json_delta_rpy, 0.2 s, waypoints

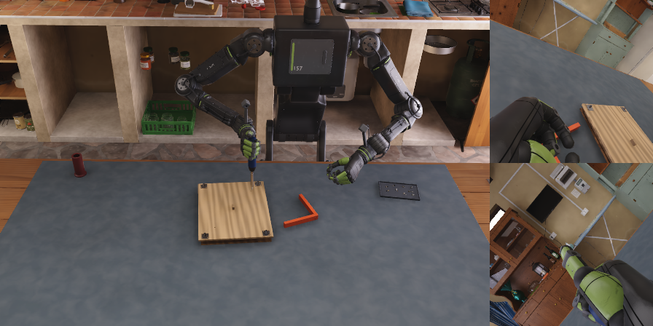R 462 -177 254, 64 77 4, 76 -64 8, 0, tips 65 95 80, 22 46 73, 5 45 74, -12 42 73, -29 45 71. L 457 42 140, -9 -91 -40, -99 6 8, 0, tips 18 -37 107, 19 -58 108, 6 -44 74, -10 -40 66, -22 -39 59. Base. Camera 1916 -252 1201, -82 0 -57, 0 100 1

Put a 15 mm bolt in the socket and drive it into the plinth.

{"right": {"position": {"x": -0.9, "y": -1.8, "z": -2.6}, "rotation": {"roll": -0.3, "pitch": 0.2, "yaw": 0.0}, "thumb": {"thumb_x": -0.6, "thumb_y": 0.1, "thumb_z": -0.6}, "index": {"index_x": 0.2, "index_y": -0.2, "index_z": -3.4}, "middle": {"middle_x": 0.2, "middle_y": 0.5, "middle_z": -4.5}, "ring": {"ring_x": -0.1, "ring_y": -0.1, "ring_z": -3.3}, "little": {"little_x": -0.1, "little_y": 0.3, "little_z": -0.9}}, "left": {"position": {"x": 0.0, "y": -0.1, "z": 0.0}, "thumb": {"thumb_x": 0.1, "thumb_y": -0.1, "thumb_z": 0.0}, "index": {"index_x": -0.5, "index_y": 0.0, "index_z": 0.7}, "middle": {"middle_x": 0.0, "middle_y": 0.0, "middle_z": 0.1}, "ring": {"ring_x": 0.0, "ring_y": 0.0, "ring_z": -0.5}, "little": {"little_x": 0.2, "little_y": 0.0, "little_z": 0.0}}, "base": {"forward": -0.1, "left": 0.0, "turn_left": 0.0}}
